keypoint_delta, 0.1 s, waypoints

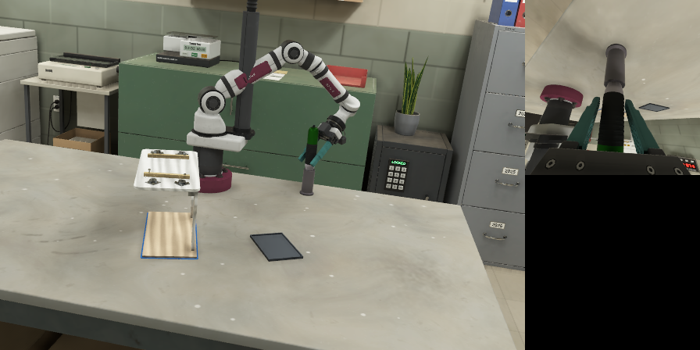R 200 549 1824, -54 71 -45, 64 -1 -77, 46. Camera 669, 3 32 95, 100 -9 0

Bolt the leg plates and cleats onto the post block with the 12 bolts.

R500500501499500500499501500
